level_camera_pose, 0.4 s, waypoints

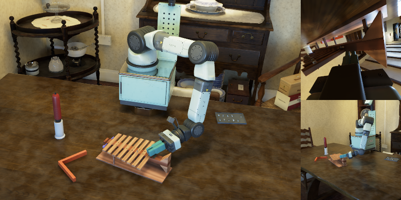R 38 992 1239, -83 22 -51, 50 -10 -86, 6. Camera 1072, 2 51 86, 100 -4 0
R509748560417522449550490414006

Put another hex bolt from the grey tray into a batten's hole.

R509747559423543452549491413000
